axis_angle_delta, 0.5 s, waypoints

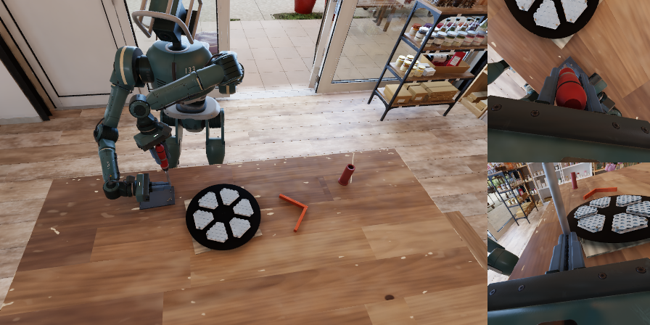R 471 -12 99, -24 96 -13, 97 24 0, 3. L 473 1 272, 17 19 -97, 75 -66 0, 30. Base. Camera 1100 282 983, -66 1 -75, -2 100 4

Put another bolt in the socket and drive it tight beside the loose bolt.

right position: 0.0 0.0 0.0; rotation: 1.00 0.06 -0.01 0.2; gripper: 0.8
left position: -0.1 -0.1 0.3; gripper: 0.0
base: 0.0 0.0 0.0
